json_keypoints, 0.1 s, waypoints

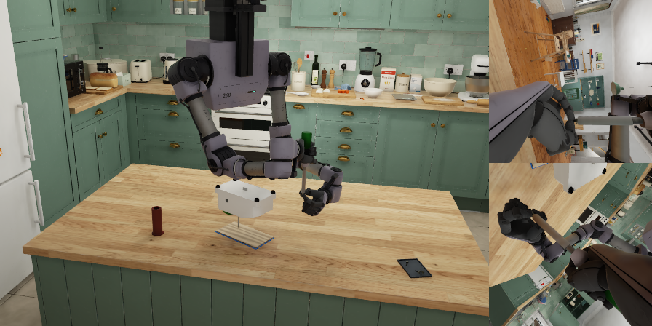R 472 62 387, 37 92 -14, -89 31 -32, 0, tips 33 78 94, 26 110 122, 5 36 69, -11 31 66, -25 27 67. L 445 -4 246, -27 -88 39, -84 42 35, 0, tips 16 -39 108, 21 -51 109, 5 -44 67, -12 -42 59, -28 -39 54. Base. Camera 1509 -1100 901, -74 58 -33, 62 79 1
{"right": {"points": [427.6, -48.4, 403.0, 481.1, 58.6, 389.8, 463.2, 64.9, 383.3], "thumb": [32.5, 78.2, 94.5], "index": [26.4, 109.9, 121.6], "middle": [5.0, 36.1, 68.5], "ring": [-10.5, 31.2, 66.0], "little": [-24.7, 27.2, 67.1]}, "left": {"points": [477.7, 101.6, 198.6, 436.4, 0.4, 249.2, 453.2, -8.0, 242.2], "thumb": [15.7, -39.2, 108.2], "index": [21.2, -50.7, 109.4], "middle": [5.0, -43.7, 66.9], "ring": [-11.6, -41.8, 59.2], "little": [-27.5, -39.3, 54.0]}, "base": [0.0, 0.0, 0.000]}

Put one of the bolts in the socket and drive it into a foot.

{"right": {"points": [427.7, -48.2, 403.9, 481.4, 58.8, 390.8, 463.6, 65.1, 384.3], "thumb": [32.6, 78.0, 93.7], "index": [27.0, 110.8, 120.5], "middle": [5.0, 42.9, 58.4], "ring": [-11.5, 40.2, 48.5], "little": [-27.3, 37.9, 45.9]}, "left": {"points": [482.2, 111.1, 223.5, 437.3, 2.0, 247.6, 454.6, -4.9, 240.4], "thumb": [17.2, -41.4, 107.7], "index": [21.2, -46.9, 107.1], "middle": [5.0, -43.7, 67.0], "ring": [-11.7, -41.7, 59.3]}, "base": [-0.4, 0.3, 0.000]}
